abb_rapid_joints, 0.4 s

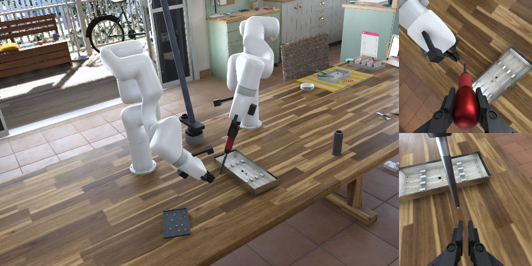R joints -11 -1 13 149 70 43 -128, 440 -212 94, 17 65 -74, 95 -30 -5, 8. L joints 12 14 31 99 13 60 -106, 458 -86 266, -9 -34 -94, -63 75 -21, 35. Camera 1476 -857 920, -76 46 -46, 55 83 -8
T_ROB_R: MoveAbsJ [-10.7,-1.0,12.5,149.2,70.4,43.1,-128.2], vmax, fine, tool0;
T_ROB_R: g_MoveTo 8.0;
T_ROB_L: MoveAbsJ [12.4,14.2,30.8,99.3,12.8,59.7,-105.8], vmax, fine, tool0;
T_ROB_L: g_MoveTo 34.7;

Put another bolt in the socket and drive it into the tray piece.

T_ROB_R: MoveAbsJ [-13.4,1.3,9.8,142.4,39.6,40.6,-92.3], vmax, fine, tool0;
T_ROB_R: g_MoveTo 9.0;
T_ROB_L: MoveAbsJ [12.6,14.7,28.8,95.6,9.7,64.4,-98.8], vmax, fine, tool0;
T_ROB_L: g_MoveTo 0.0;
